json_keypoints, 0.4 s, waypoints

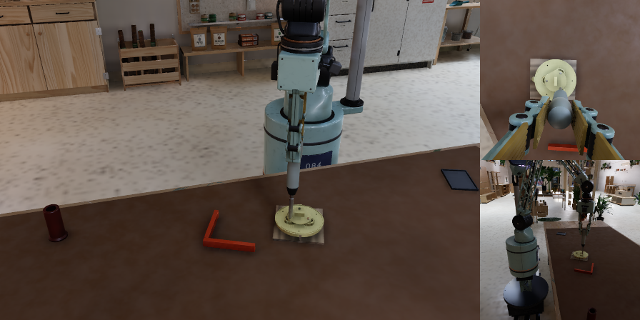R 521 -266 245, 0 0 -100, 86 -51 0, 36. Base. Camera 1366 -654 736, -83 25 -49, 29 96 0
{"arm": {"points": [520.7, -265.7, 364.7, 496.8, -251.7, 244.5, 545.3, -280.5, 244.8]}, "base": [0.0, 0.0, 0.000]}

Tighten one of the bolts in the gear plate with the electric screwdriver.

{"arm": {"points": [520.1, -265.3, 362.2, 501.0, -253.8, 242.2, 538.9, -276.4, 242.2]}, "base": [0.0, 0.1, 0.000]}
